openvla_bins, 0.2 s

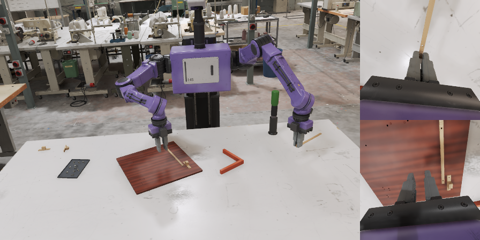R -81 127 1406, 7 90 43, 90 -25 37, 22. L 527 105 1379, 7 90 43, 57 31 -76, 8. Base. Camera 1562, -7 -90 -43

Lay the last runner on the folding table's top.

122 127 130 128 130 129 59 121 131 124 128 130 129 0 128 128 124
